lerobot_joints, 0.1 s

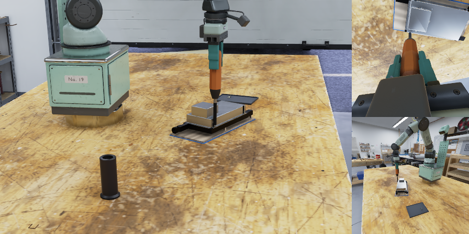R joints -22 38 -46 110 37 47 144, 438 -130 231, -1 -1 -100, 14 99 -1, 32. Camera 637 -1728 570, -19 94 -30, 98 19 -2
{"j1.pos": -22.1, "j2.pos": 38.4, "j3.pos": -46.3, "j4.pos": 110.4, "j5.pos": 36.6, "j6.pos": 47.5, "j7.pos": 143.9, "grip.pos": 34}

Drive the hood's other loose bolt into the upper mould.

{"j1.pos": -22.2, "j2.pos": 38.3, "j3.pos": -46.4, "j4.pos": 110.6, "j5.pos": 36.6, "j6.pos": 47.4, "j7.pos": 143.9, "grip.pos": 0}
